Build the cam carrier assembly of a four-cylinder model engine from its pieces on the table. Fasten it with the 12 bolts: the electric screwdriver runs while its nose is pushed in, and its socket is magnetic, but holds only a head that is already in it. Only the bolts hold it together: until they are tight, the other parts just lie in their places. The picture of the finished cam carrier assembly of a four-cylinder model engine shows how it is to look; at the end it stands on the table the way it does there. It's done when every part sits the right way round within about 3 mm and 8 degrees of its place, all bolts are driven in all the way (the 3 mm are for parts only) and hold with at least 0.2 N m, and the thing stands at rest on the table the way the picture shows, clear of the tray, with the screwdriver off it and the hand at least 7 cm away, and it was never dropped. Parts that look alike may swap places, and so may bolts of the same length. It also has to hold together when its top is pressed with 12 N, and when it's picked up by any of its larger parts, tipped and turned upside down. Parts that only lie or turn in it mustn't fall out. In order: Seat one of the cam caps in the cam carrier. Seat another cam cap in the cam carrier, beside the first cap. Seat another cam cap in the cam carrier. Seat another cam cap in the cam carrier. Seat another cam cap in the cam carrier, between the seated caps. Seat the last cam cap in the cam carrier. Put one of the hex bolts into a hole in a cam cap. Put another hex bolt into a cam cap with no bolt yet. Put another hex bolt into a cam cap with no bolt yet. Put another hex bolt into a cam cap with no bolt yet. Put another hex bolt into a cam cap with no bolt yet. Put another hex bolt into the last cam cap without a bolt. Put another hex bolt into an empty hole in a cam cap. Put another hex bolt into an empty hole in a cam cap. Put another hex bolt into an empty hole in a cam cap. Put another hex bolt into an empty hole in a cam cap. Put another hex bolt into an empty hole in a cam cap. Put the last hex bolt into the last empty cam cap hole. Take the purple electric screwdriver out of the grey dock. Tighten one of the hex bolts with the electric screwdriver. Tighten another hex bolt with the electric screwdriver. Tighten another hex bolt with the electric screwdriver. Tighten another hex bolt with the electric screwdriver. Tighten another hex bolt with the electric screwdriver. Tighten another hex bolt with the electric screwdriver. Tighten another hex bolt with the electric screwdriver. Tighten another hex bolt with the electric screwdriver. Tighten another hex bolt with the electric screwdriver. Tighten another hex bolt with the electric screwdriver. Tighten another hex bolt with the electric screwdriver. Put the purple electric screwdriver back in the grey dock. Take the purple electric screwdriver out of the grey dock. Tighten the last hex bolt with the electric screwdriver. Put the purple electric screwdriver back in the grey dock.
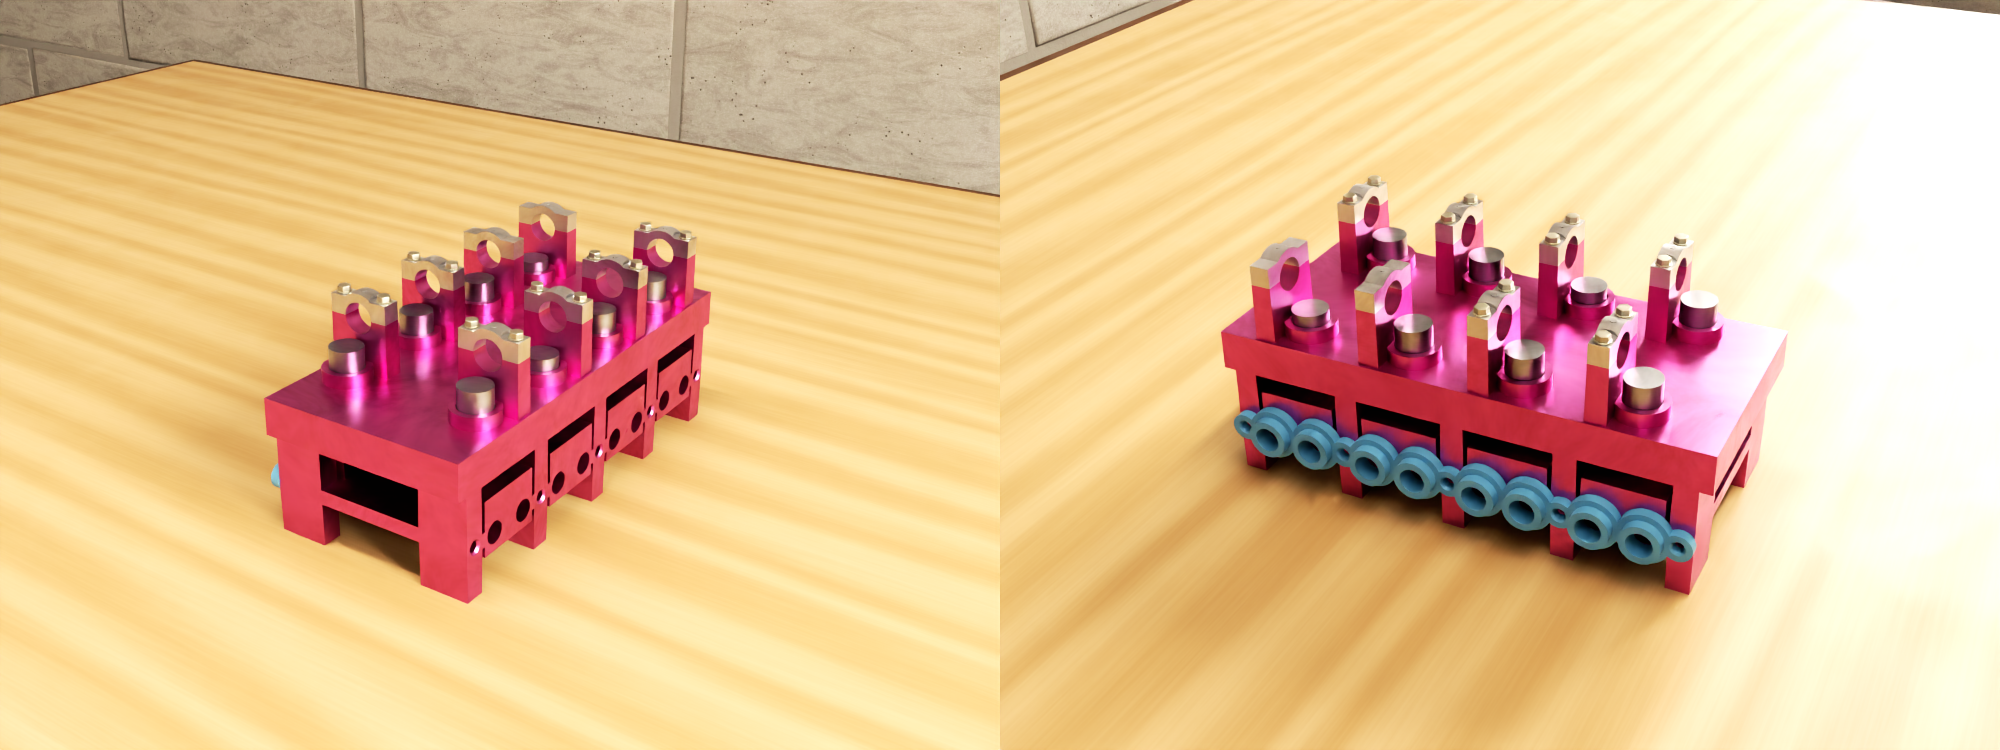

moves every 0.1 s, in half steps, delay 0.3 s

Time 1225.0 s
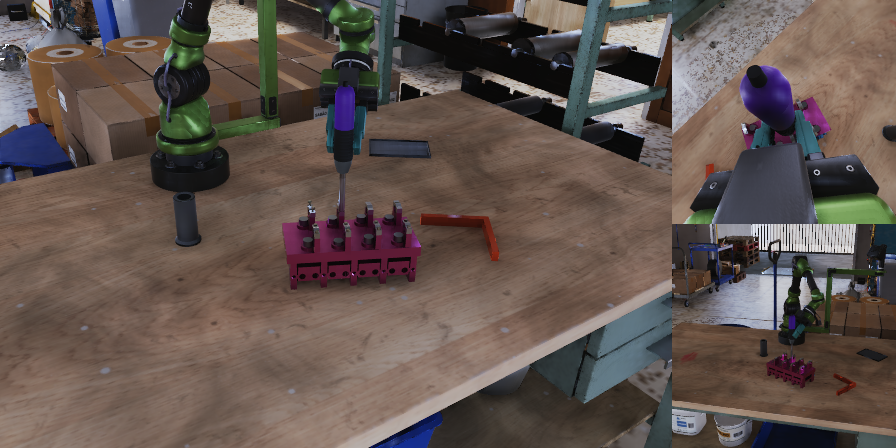C529 R504601494490569428401500513031e448528569

hold
hold
hold
hold
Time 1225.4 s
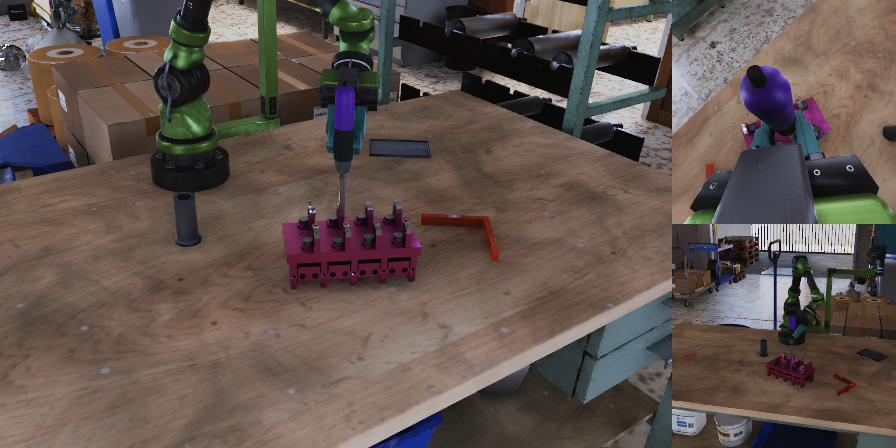C529 R504601494490569428401500513031e448528569

hold
hold
hold
hold
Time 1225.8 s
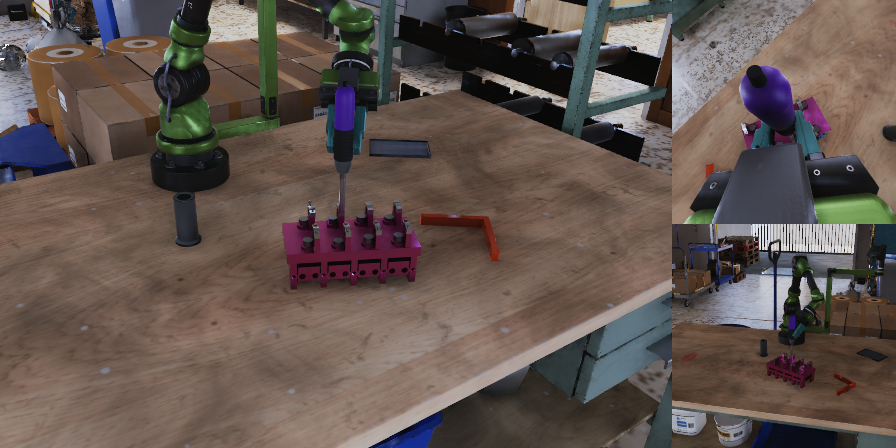C529 R504601494490569428401500513031e448528569

R500502500
R500496500
R500486500
R500478500
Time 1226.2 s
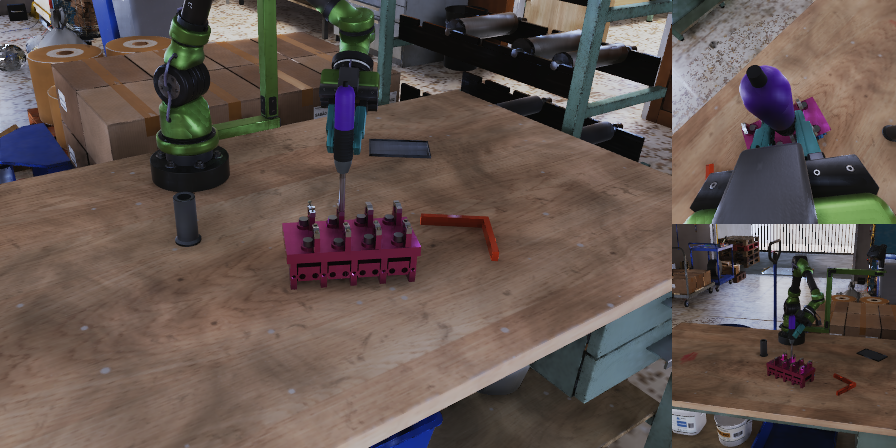C529 R504601494490569428401500513031e448528569

R499468507
R498472516
R498480522
R500492520
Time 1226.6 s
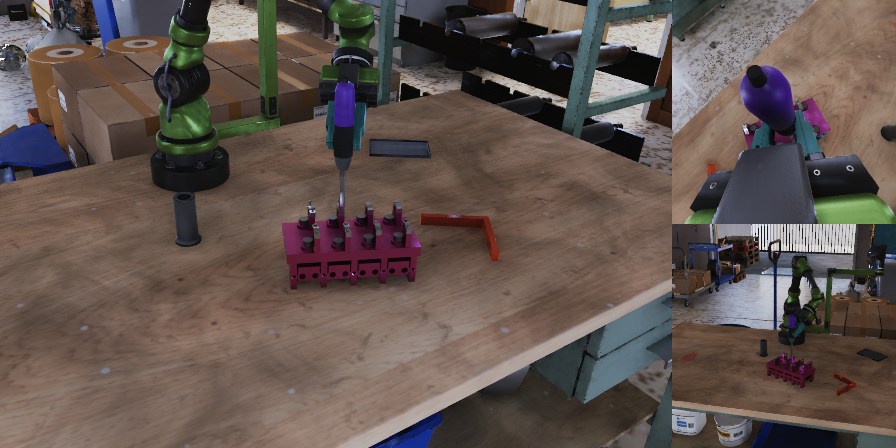C529 R504598494491569428401500513031e446528570

R499498517
R499502512
R499504507
R500504503
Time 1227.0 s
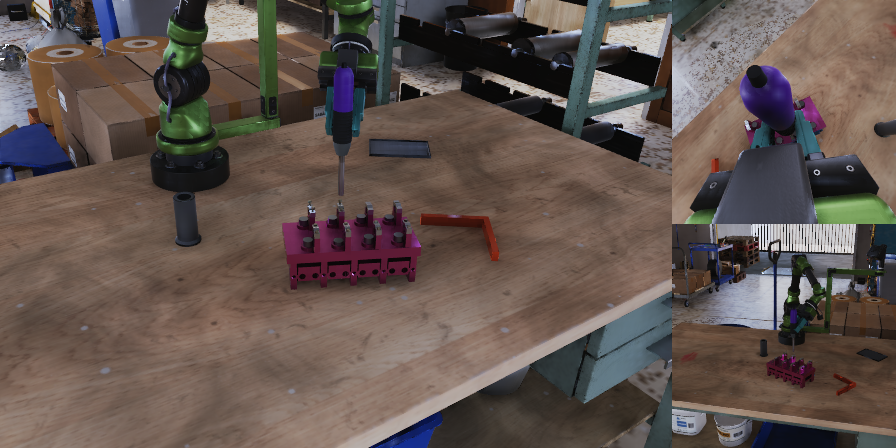C529 R504595498491569428401500513031e444527572

R500504503
hold
hold
hold
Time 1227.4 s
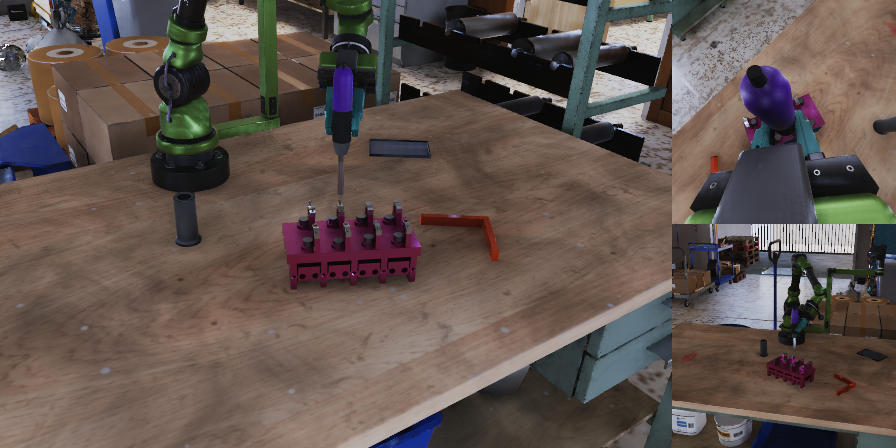C529 R504596500491569428401500513031e444527572

hold
hold
hold
hold
hold
hold
hold
R500498500
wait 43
R500500500
R501504498
R501506498
R500504500
R500504500
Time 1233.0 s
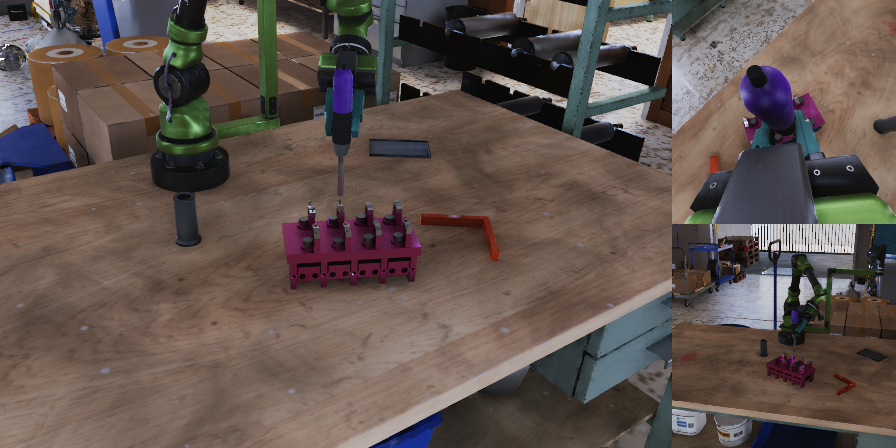C529 R504597500491569428401500513031e444527572

hold
R500502500
hold
R500500500
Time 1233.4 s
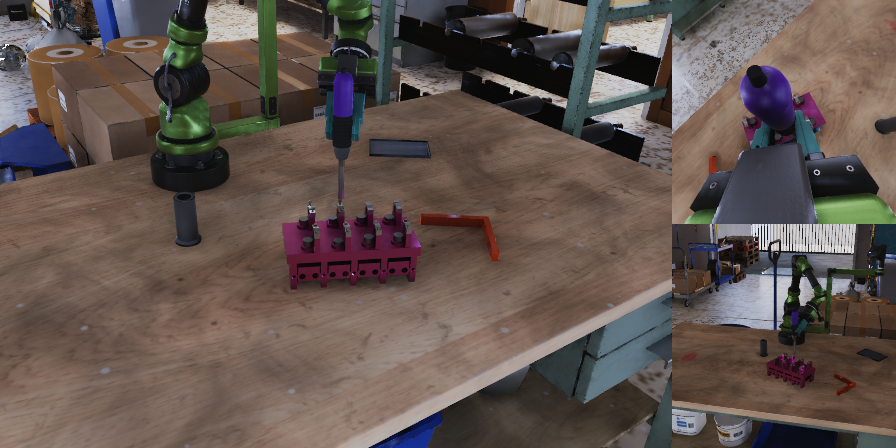C529 R504598500491569428401500513031e445527571

R500500500
hold
R500500500
R500502500
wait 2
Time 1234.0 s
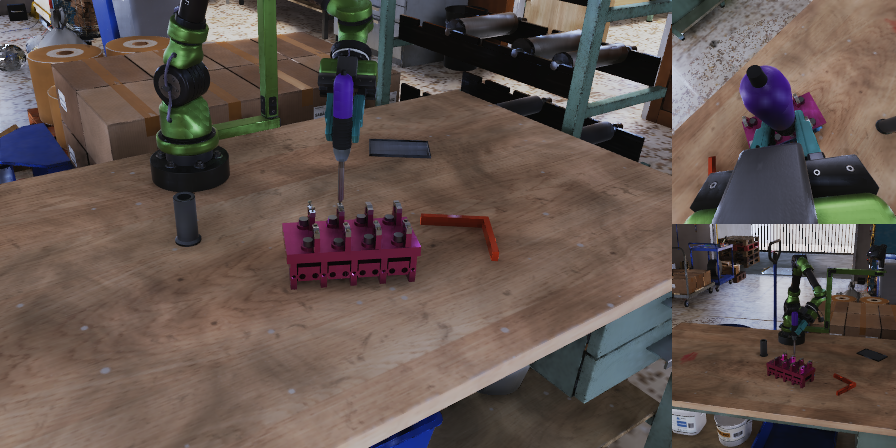C529 R504598499491569428401500513031e445527571

hold
hold
hold
hold
